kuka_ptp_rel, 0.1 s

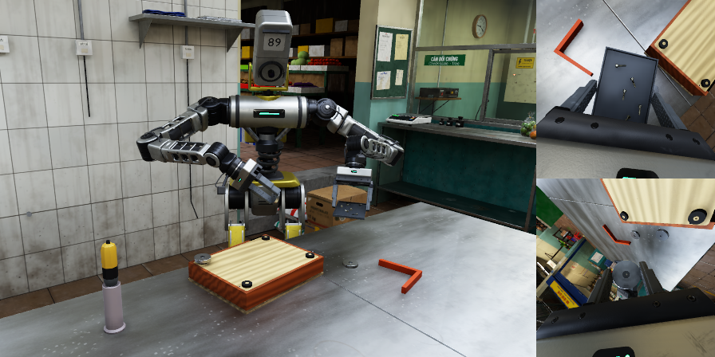R joints 63 42 -71 101 -82 43 93, 482 -17 220, 19 81 -56, -68 -30 -67, 47. L joints 27 58 -31 124 -127 79 26, 441 240 172, 46 -17 -87, -36 -93 0, 96. Torso joints 436. Base. Camera 1706 -139 587, -96 9 -25, 8 100 2

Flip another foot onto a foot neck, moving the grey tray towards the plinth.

R: PTP_REL {A1 -0.66, A2 1.34, A3 0.43, A4 0.70, A5 0.33, A6 -0.61, A7 -0.51}
R: GRIP(37.0)
L: PTP_REL {A1 1.28, A2 -1.47, A3 -0.91, A4 -0.88, A5 -0.14, A6 0.71, A7 -0.89}
L: GRIP(85.5)
SET_base({forward 0.0, left 0.0, turn_left -1.85})
